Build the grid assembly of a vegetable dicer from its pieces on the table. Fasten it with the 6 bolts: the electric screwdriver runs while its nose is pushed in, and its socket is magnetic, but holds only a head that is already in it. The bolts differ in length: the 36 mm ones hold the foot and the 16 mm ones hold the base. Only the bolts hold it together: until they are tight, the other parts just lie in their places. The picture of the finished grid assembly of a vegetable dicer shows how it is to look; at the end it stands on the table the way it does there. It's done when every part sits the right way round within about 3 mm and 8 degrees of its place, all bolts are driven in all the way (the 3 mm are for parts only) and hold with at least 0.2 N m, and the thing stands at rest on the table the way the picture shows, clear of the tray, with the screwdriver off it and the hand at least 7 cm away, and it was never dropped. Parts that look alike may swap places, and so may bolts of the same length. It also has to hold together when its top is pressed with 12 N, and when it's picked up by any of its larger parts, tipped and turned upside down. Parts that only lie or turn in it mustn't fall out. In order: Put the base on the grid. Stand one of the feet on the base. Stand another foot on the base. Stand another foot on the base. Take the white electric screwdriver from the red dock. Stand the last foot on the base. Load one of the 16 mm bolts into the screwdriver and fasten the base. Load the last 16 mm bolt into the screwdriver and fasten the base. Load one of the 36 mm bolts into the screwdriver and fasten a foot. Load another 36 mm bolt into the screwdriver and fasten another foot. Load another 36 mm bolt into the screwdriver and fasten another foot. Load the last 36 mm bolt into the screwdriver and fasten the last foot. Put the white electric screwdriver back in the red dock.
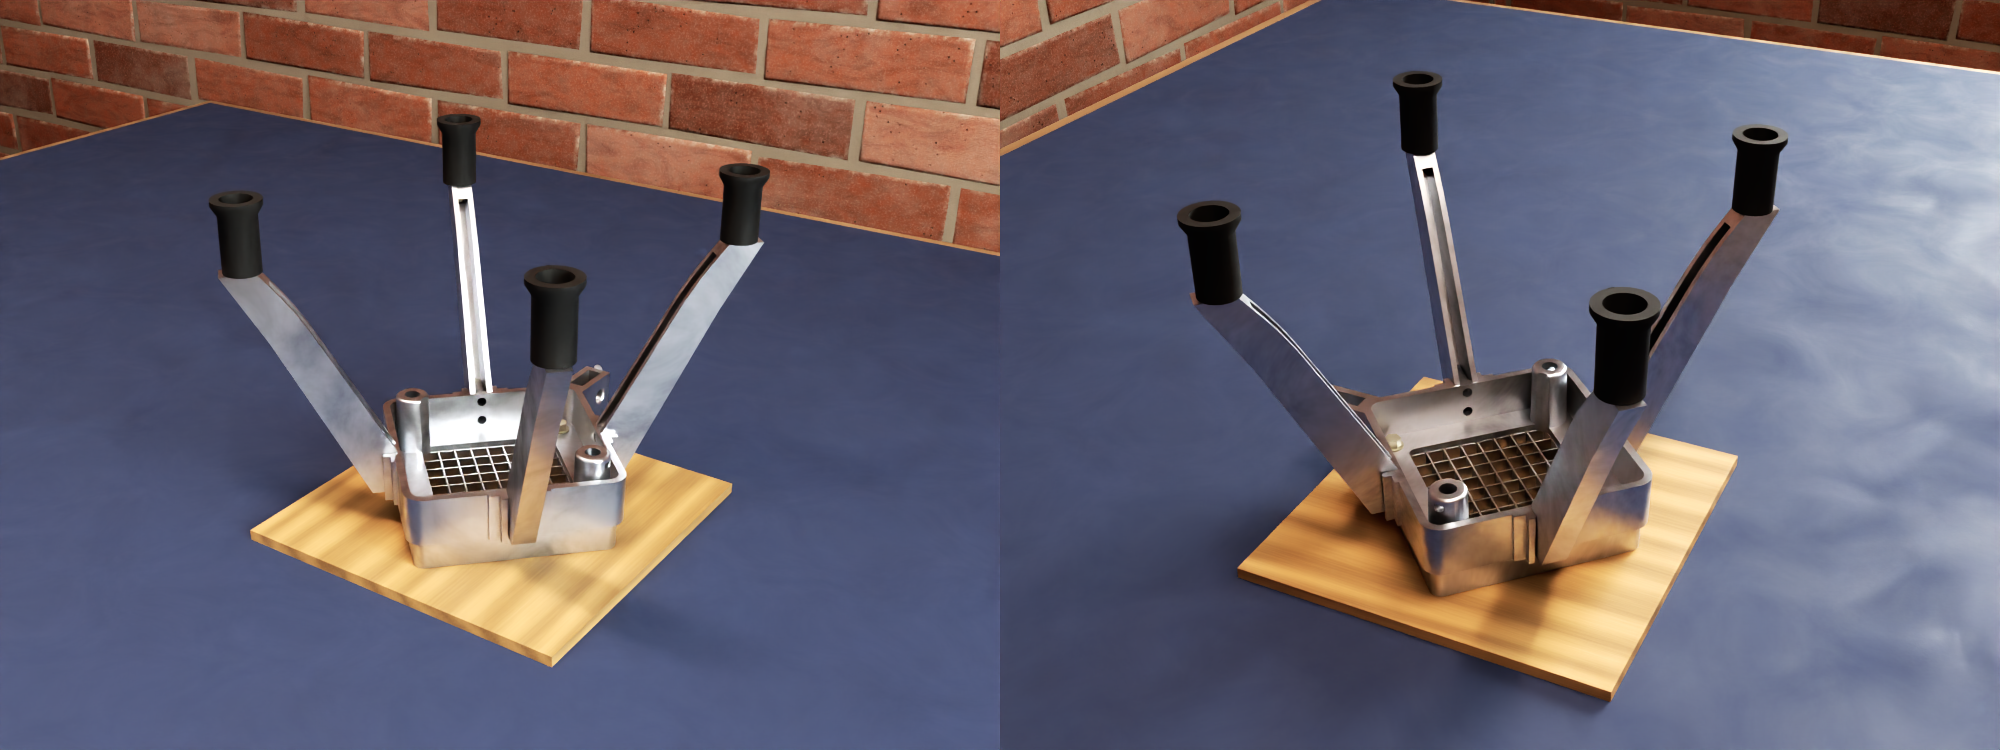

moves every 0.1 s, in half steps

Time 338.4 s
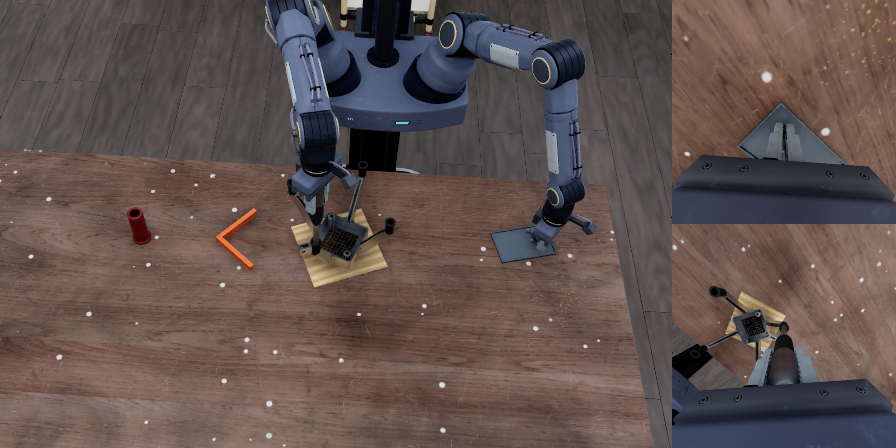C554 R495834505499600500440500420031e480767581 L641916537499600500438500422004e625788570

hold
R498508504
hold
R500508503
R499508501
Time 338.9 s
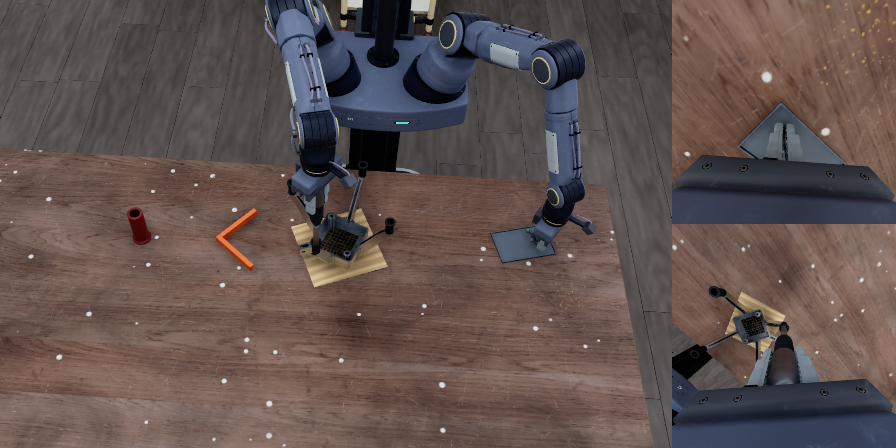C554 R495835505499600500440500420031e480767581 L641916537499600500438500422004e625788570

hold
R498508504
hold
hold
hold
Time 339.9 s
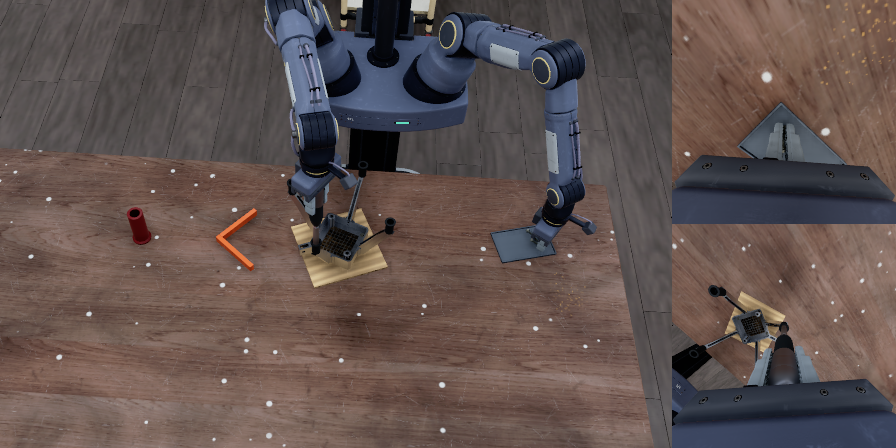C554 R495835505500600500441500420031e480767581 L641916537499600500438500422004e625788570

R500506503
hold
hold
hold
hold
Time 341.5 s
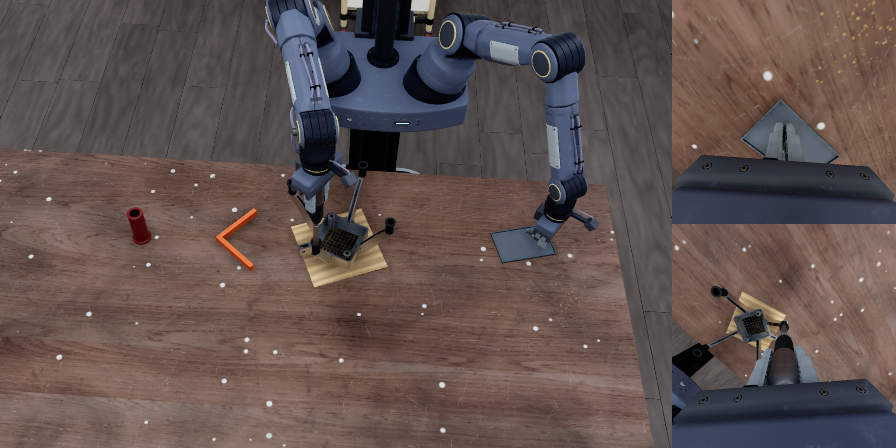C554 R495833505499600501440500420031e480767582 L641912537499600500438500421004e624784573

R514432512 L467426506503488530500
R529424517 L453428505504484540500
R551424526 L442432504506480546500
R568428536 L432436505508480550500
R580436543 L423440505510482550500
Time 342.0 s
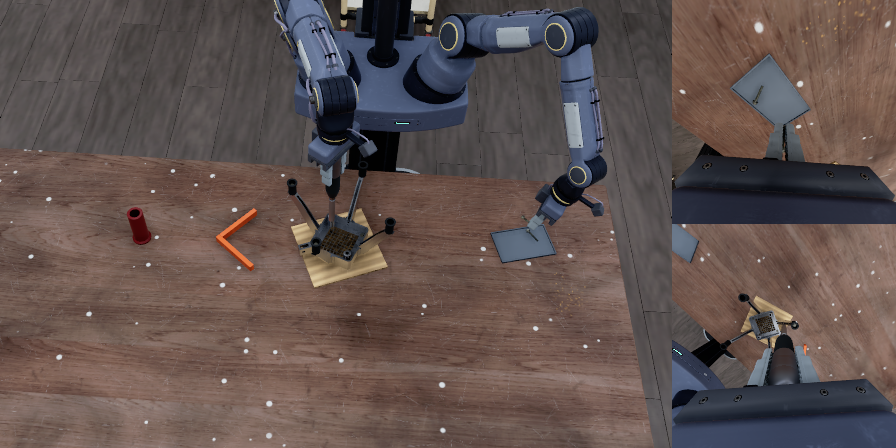C554 R506813510500600501440500420031e485763585 L627891537464593502455484412004e631776583

R583446546 L419446506512482549500
R587458548 L416450506513484547500
R591464550 L413452509515484549500
R594468550 L412454510516484550500
R594474550 L410456509518486549500
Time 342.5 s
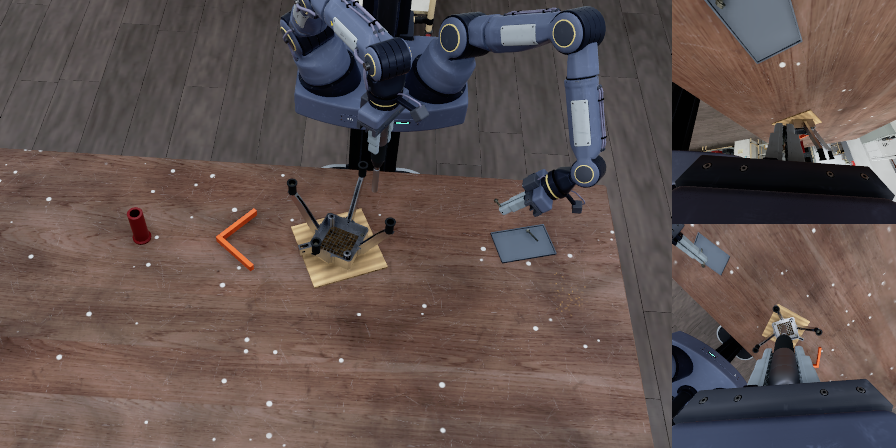C554 R528803521500600500440500420031e496759591 L608879539430571504475480405004e636778586

R591482550 L413460506518488546500
R593490551 L412460507519490548500
R595496551 L413460509519490548500
R595502548 L418462508521492546500
R591514547 L418462508521494543500
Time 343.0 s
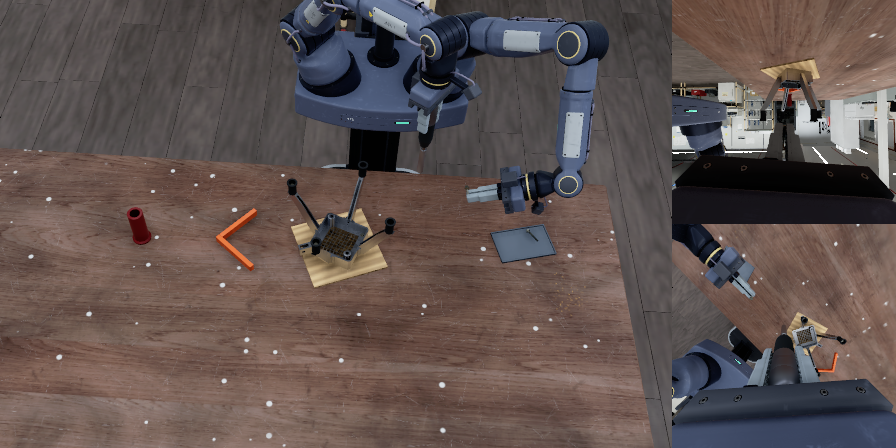C554 R556800535500600500440500420031e508760594 L583868540405531505492492401004e639786582

R577528543 L426466505518496538500
R552538534 L437472506511498527500
R525538518 L453480505505500514500
R507530507 L466484504503500506500
R500520503 L476490503
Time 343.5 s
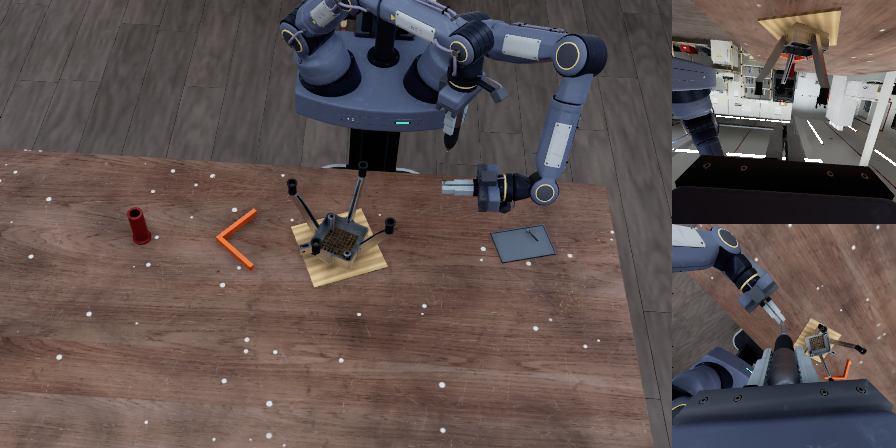C554 R569810541500600500440500420031e514760596 L569861541401509505495501400004e638790579

R499512501 L486494502
R499506501 L491496502
hold
L497498503
hold
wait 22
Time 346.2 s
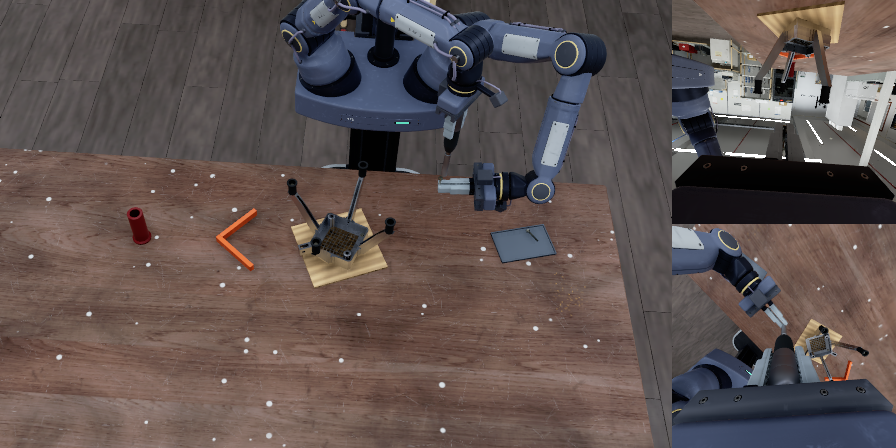C554 R569812541500600500440500420031e513760596 L567861541401509505495501400004e638789579

R496500504
R491508508
R490514509
R493512507
R496508504
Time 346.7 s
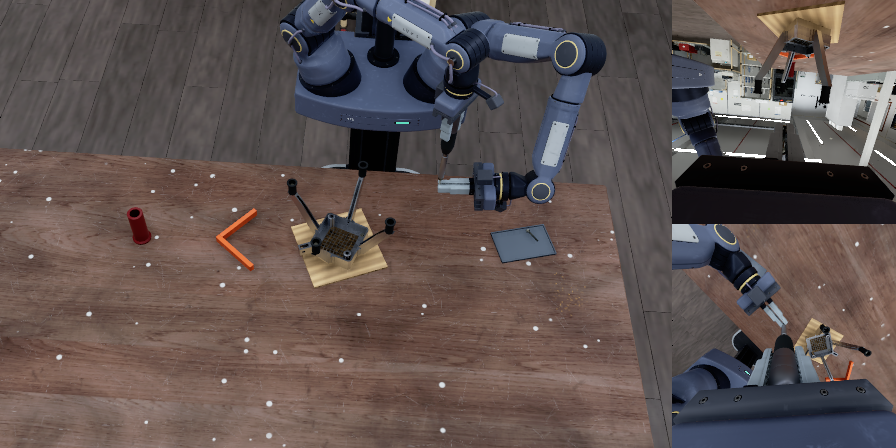C554 R567815542500600500440500420031e512759596 L567861541401509505495501400004e638789579

R497506503500492500500
R497504503500480500500
R497502503501460501500 L497496503
R497502503501438501500
R497502503500422500500
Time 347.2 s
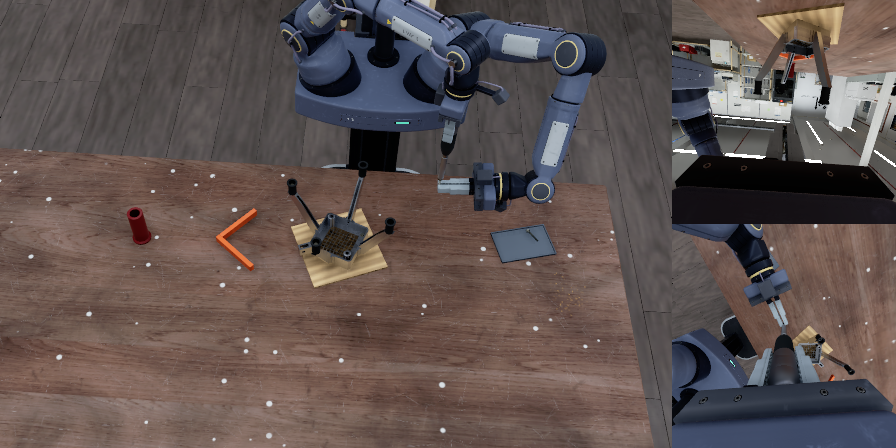C554 R567816542499600501472500404031e511760595 L567861541401510505495501400004e638789579

R497502503500412500500
R497500503500408500500
R497502503500408500500
R497502503500408500500
R497502503501412499500
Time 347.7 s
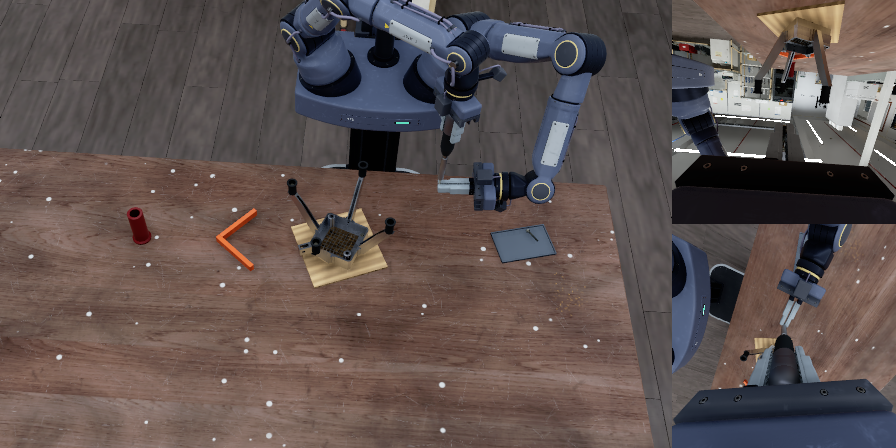C554 R567816541499600500551501414031e508761592 L567861541401509505495501400004e638789579

R497498503501424499500
R497500503500442500500
R497498503500468500500
hold
R497498503
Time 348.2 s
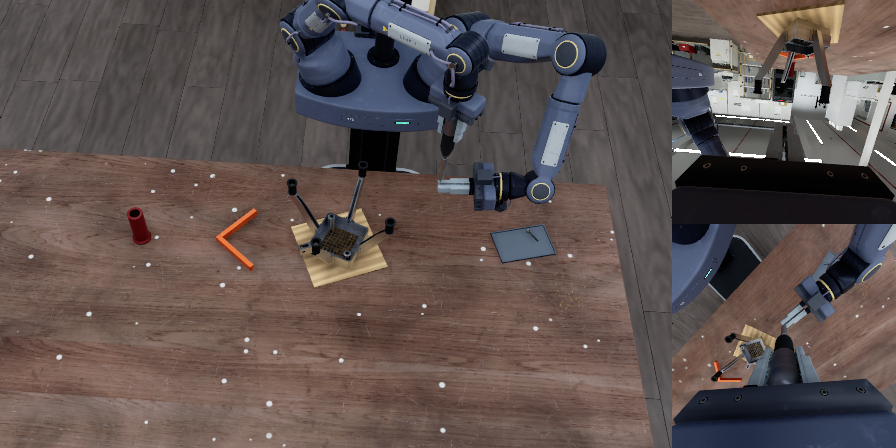C554 R567816541499600500578501437031e506762590 L567861541401510505495501400004e638789579

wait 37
L499498501500500500515
L499498501500500500511
hold
hold
hold
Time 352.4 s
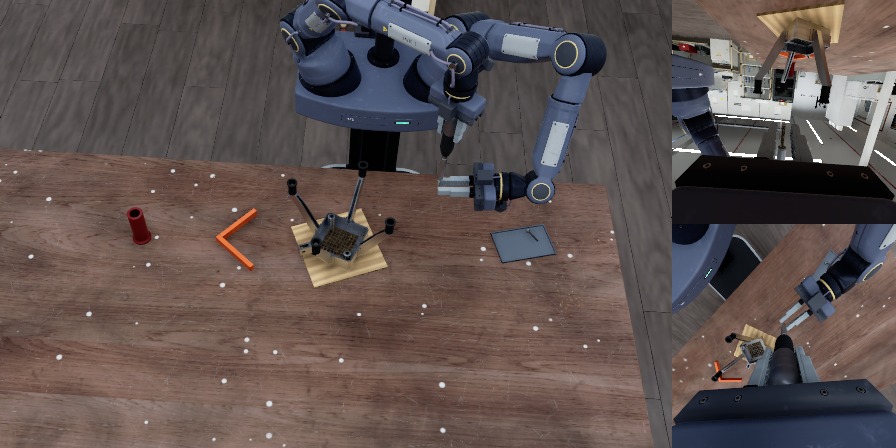C554 R567816541499600500578501437031e506762590 L567861541401509505495501400015e638789579

hold
L500498503
L511498503
L528500501
L547502501497500497500
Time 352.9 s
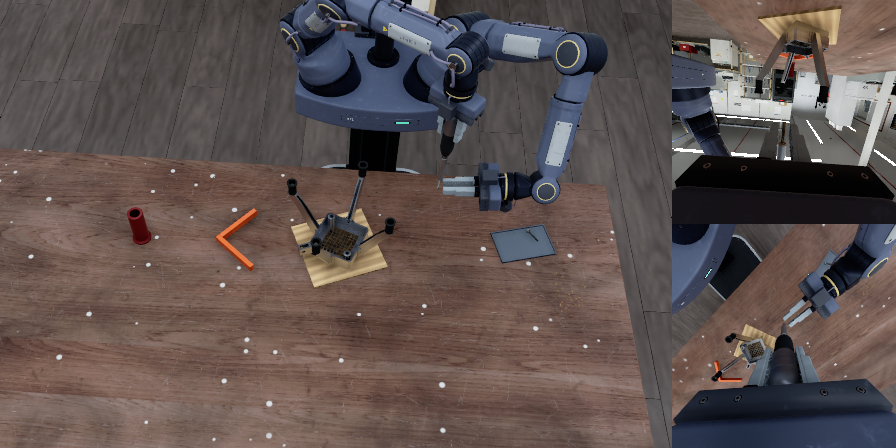C554 R567816541499600500578501437031e506762590 L570861541401510505495501400015e639789580

L559504500493500490500
R487494509 L566508502485502478500
R472492517 L571516503477504466500
R451488526 L568522506474508459500
R435482532 L569524507471510456500
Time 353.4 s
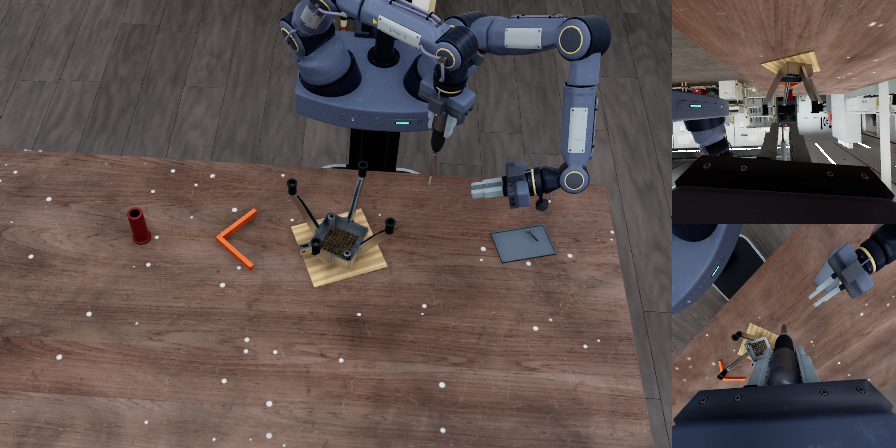C554 R562816544499600500578501437031e501759592 L588864541405532505491488401015e639783585

R422478539 L569526507474512456500
R413476544 L571528506475514455500
R409476548 L572534508475516455500
R407478547500500500500 L570536509477516456500
R409488545 L568540509479518457500
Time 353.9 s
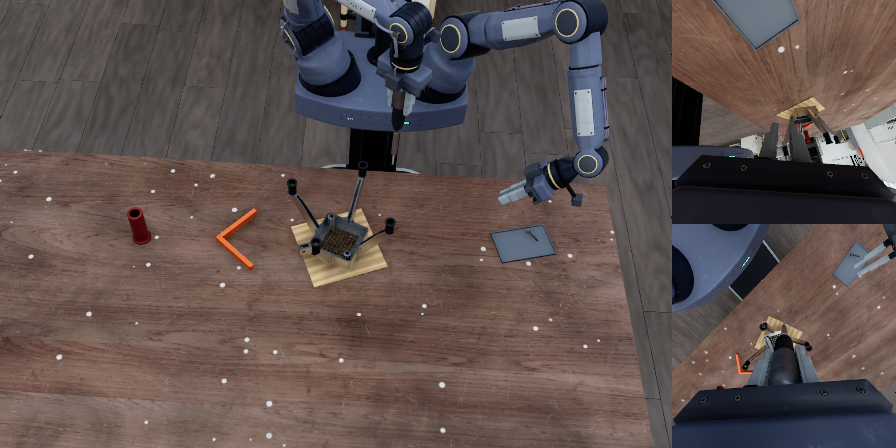C554 R537810556500600500578500437031e481749606 L609874543429570504467472410015e636775590

R410498544 L566542510479520457500
R425514539 L565544509481522455500
R442528531 L566548510482522454500
R465534518 L559552508485524454500
R484532506 L556558508488524454500
